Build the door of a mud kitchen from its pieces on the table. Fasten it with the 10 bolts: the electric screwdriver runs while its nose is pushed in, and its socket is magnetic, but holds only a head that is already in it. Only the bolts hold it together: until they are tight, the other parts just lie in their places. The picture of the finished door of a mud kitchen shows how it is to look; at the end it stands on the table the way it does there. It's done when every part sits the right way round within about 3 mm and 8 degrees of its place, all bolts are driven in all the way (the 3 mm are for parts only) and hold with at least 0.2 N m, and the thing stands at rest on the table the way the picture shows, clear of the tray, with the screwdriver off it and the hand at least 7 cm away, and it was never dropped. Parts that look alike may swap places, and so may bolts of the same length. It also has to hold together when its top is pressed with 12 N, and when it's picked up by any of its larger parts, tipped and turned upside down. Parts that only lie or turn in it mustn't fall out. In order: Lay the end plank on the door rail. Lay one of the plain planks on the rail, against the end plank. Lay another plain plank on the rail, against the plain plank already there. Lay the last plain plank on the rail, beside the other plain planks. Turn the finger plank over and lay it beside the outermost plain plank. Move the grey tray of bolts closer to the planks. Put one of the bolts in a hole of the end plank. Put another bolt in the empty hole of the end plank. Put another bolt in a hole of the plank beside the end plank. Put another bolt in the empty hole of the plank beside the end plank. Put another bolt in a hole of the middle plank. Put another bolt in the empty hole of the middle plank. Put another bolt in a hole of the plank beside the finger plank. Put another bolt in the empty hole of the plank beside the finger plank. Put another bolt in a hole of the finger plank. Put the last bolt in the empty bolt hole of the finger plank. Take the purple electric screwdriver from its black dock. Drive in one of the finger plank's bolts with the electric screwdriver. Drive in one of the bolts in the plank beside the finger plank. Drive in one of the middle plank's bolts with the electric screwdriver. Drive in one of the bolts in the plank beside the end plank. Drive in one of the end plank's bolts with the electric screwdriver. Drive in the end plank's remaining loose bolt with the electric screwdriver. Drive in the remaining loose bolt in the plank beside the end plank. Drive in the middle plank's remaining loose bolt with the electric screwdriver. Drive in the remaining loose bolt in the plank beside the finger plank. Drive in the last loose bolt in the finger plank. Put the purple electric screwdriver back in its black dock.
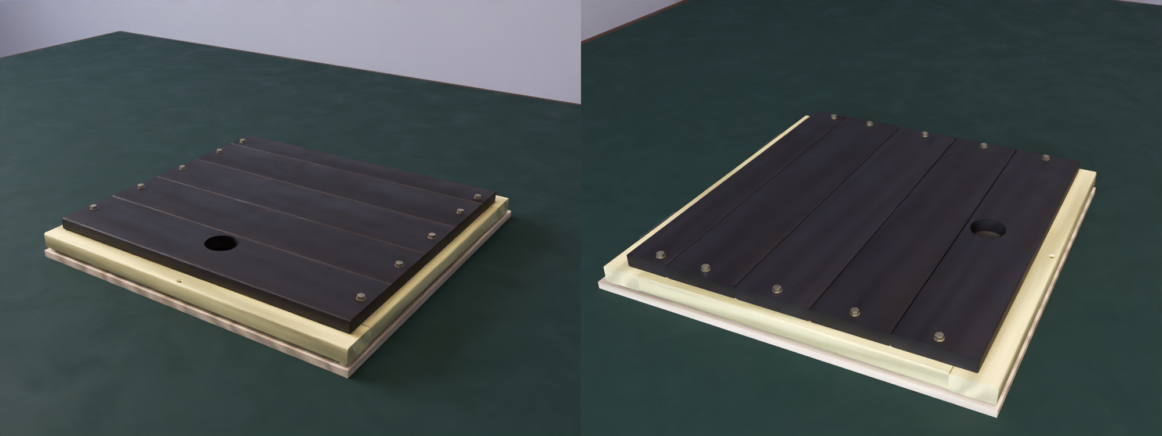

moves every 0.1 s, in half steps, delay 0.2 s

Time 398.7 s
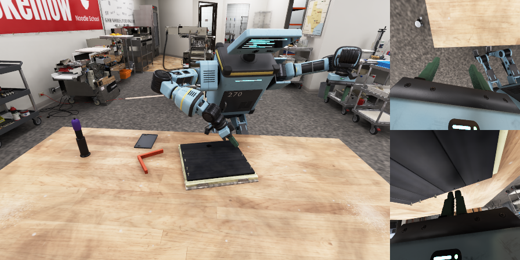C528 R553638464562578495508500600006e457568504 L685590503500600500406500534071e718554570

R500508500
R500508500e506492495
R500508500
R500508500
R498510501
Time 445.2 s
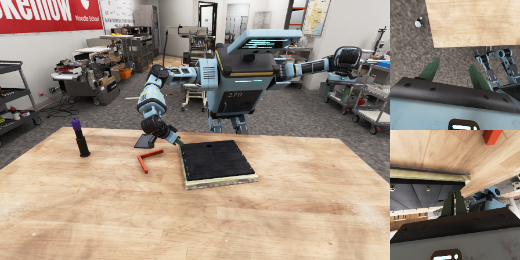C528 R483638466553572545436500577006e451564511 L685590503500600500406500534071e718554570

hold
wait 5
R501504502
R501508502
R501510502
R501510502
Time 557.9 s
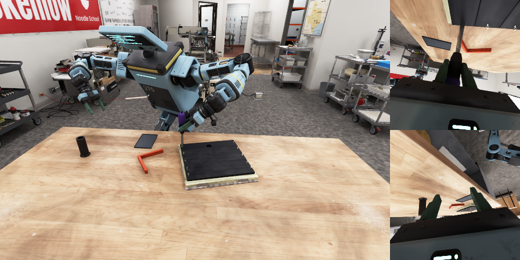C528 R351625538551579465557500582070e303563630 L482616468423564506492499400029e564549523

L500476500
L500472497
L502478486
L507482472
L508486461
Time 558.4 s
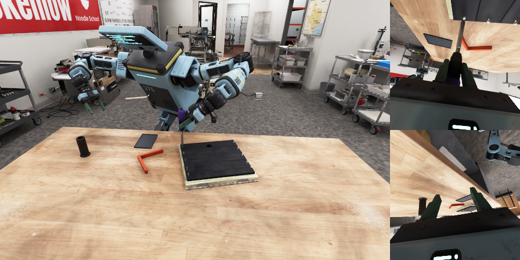C528 R351625538551579465557500582070e303562630 L482611468424564507491500400029e564548524

L509492456
L507500457
L505502461
L503502470498498501500
L502504483
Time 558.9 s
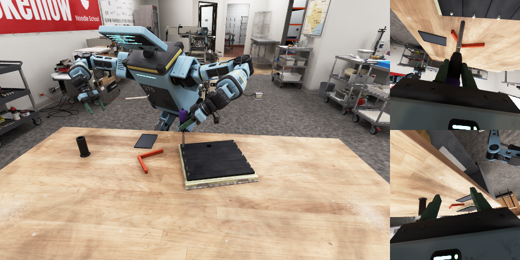C528 R351625538551579465557500582070e303562630 L484609458424564507491500400029e563551518

hold
hold
hold
hold
hold
hold
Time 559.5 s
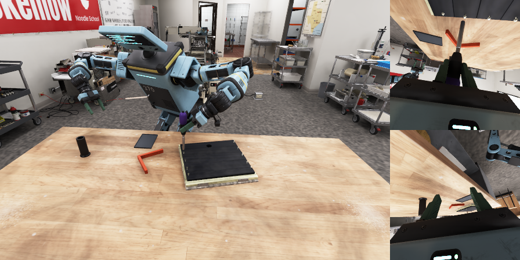C528 R351625538551579465557500582070e303562630 L484610453423564506492500400029e562553516

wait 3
L500500500
L500504497
L500508497
L500510500
L500508500
L500508500
L499508498
L499508498
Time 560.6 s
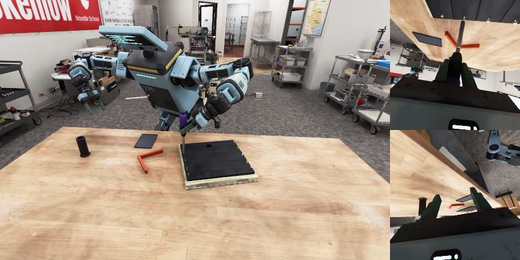C528 R351625538551579465557500582070e303563630 L484612453423564506492500400029e562554515

L500508500
L500498500
L500498500
hold
hold
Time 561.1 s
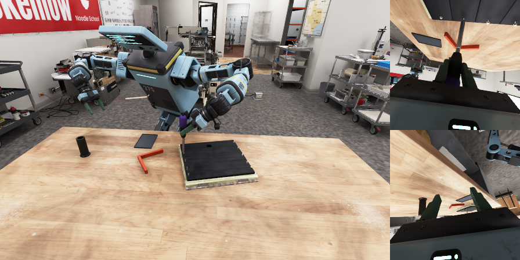C528 R351625538551579465557500582070e303562630 L484613453423564506492500400029e562554515

hold
hold
hold
L500502500
L501506502
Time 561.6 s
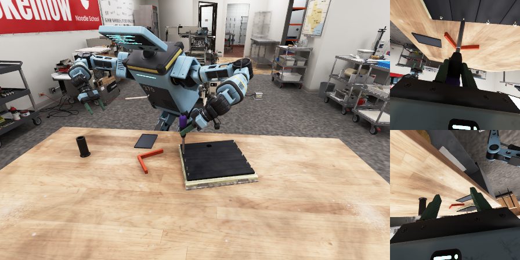C528 R351625538551579465557500582070e303563630 L484613453423564506492500400029e562554515

L501510502
L500512500
hold
hold
L498510501
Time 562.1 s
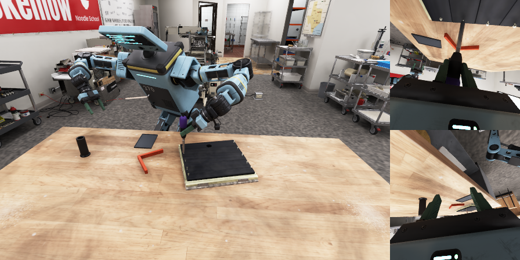C528 R351625538551579465557500582070e303562630 L484614453423564505492499400029e562555514

hold
hold
L500510500
hold
hold
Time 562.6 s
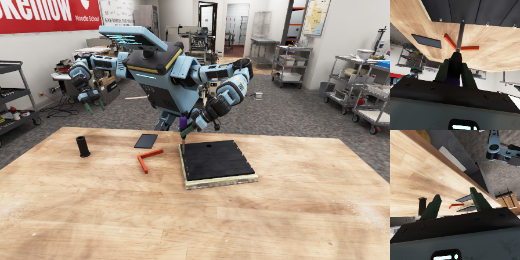C528 R351625538551579465557500582070e303563630 L484614453423564505492499400029e562555514

L498510501
hold
L498510501
hold
L498512501
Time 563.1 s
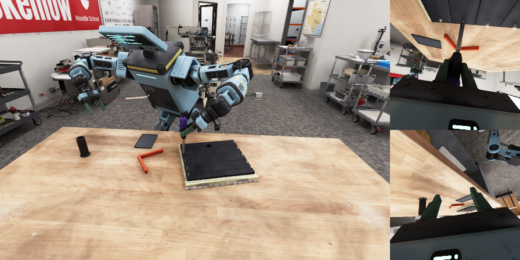C528 R351625538551579465557500582070e303563630 L484615453423564505492499400029e562555514

hold
hold
hold
hold
hold
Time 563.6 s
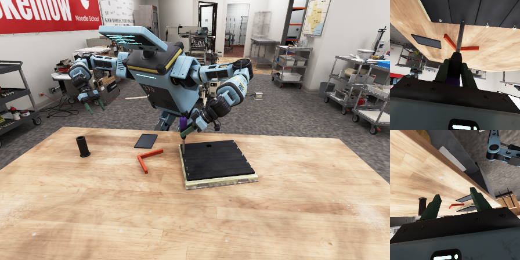C528 R351625538551579465557500582070e303563630 L484615453423564505492499400029e562555514

Le471442482
hold
L497510500
L497510500
hold
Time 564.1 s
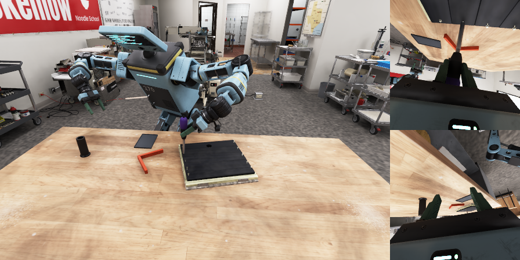C528 R351625538551579465557500582070e303563630 L485615453423563505493499400029e559548513

hold
hold
hold
hold
hold
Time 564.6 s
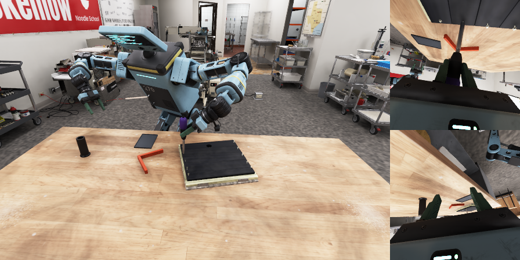C528 R351625538551579465557500582070e303563630 L484615453423564506492500400029e558547512

hold
L498510501
hold
hold
L500510500
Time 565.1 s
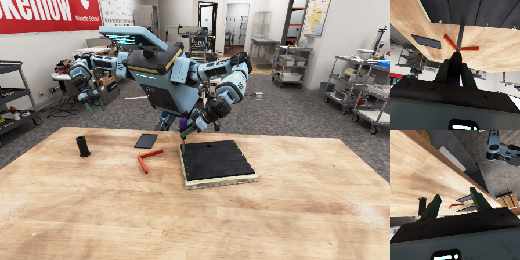C528 R351625538551579465557500582070e303563630 L484616453423564506492500400029e558547512

hold
hold
L498510501
hold
L498510501
